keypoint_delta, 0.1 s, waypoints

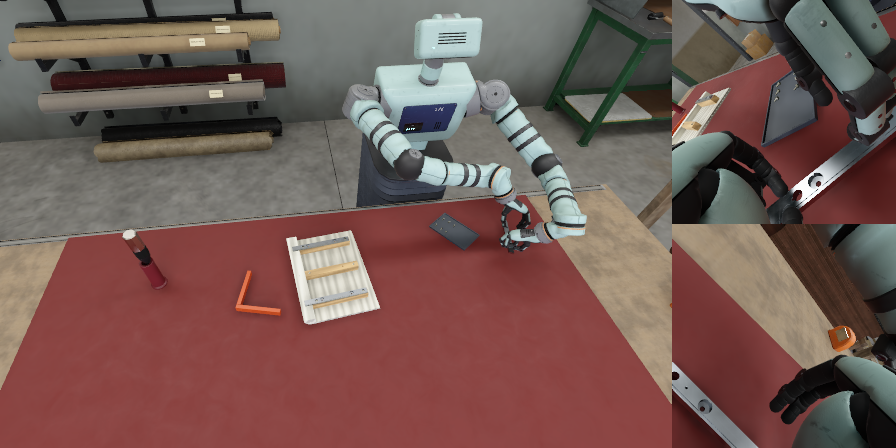R 602 913 809, 0 98 -21, 97 -5 -25, 33, tips 12 17 104, 20 62 105, 5 63 105. L 584 946 734, -3 100 1, 96 3 -27, 5, tips 15 -27 90, 15 -52 91, 5 -38 53. Base. Camera 981, 1 75 66, 100 -1 0

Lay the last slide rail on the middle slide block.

R500530494496500503504500501t500500500i500501500m500500500 L499500499496500503506500500t500492497i501507497m500500500 B500501500
